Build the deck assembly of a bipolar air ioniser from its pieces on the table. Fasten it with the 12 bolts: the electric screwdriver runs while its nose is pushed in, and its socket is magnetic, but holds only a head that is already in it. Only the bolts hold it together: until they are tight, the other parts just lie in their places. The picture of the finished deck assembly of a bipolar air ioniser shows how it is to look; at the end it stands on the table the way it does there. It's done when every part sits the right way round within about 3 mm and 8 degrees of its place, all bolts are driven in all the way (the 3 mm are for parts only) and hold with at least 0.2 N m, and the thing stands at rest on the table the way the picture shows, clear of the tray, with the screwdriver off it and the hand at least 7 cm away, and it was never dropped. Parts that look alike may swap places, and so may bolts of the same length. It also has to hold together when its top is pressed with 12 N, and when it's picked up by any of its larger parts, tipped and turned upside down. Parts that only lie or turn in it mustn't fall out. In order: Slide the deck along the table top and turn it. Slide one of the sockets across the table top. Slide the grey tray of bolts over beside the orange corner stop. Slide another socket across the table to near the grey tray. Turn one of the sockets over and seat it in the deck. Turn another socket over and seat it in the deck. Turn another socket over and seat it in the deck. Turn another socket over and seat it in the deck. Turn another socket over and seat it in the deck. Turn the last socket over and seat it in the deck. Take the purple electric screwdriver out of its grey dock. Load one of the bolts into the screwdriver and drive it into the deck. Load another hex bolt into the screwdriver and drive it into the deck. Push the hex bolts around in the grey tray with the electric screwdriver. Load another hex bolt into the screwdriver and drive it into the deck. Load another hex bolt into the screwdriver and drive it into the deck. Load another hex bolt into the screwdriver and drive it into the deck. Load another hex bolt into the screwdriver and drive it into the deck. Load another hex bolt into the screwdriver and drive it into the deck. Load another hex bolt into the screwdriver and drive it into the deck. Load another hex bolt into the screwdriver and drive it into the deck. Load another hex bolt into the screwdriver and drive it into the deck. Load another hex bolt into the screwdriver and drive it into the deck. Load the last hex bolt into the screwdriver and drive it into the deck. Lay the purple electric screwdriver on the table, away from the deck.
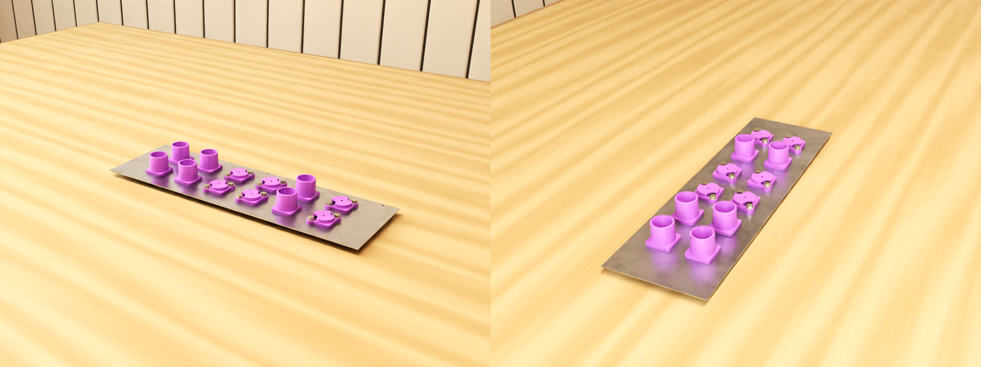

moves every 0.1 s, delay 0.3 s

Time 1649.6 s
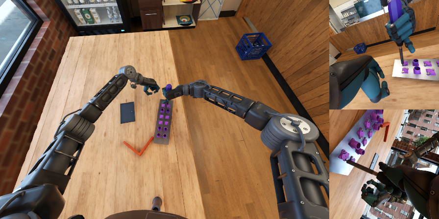C566 R496641345434531568430506429000t566595579i521530572m505527564r488529562e592585265 L480662351511597476409500458003t518466607i518440608m506457574r490459566e412609275 E507566

R502500500
R501500501
R500500502
R499499502
R498499500
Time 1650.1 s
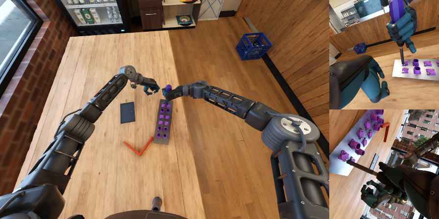C566 R498643351433531568430506429000t566595579i521530572m505527564r488529562e595587271 L482664356511597476409500458003t518466607i518440608m506457574r490459566e414611281 E507566

hold
R500500499
hold
R501500500
hold
